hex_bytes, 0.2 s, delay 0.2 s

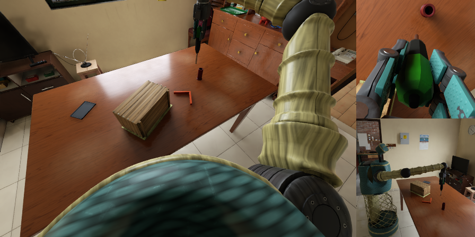R 129 317 869, 0 100 1, 85 0 -53, 31. Base. Head -17 54. Camera 675, 0 81 59, 100 0 0

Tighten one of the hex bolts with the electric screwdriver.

5D47537C8800800800CEA800800800800800
